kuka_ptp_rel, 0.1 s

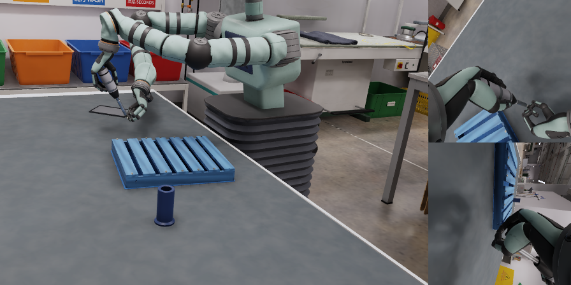R joints 96 44 -105 105 9 -27 46, 543 17 59, 69 12 -72, -12 99 5, 0, tips 15 35 90, 16 44 91, 6 37 57. L joints 94 22 -52 56 107 -118 88, 606 11 183, -46 -1 -89, -89 3 46, 25, tips 12 -18 104, 20 -54 105, 5 -58 106. Torso joints 184. Base. Camera 1026 1486 567, -46 -82 -35, -88 46 9

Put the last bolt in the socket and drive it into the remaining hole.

R: PTP_REL {A1 0.05, A2 0.10, A3 0.01, A4 0.43, A5 0.16, A6 -0.38, A7 0.06}
L: GRIP(9.8)
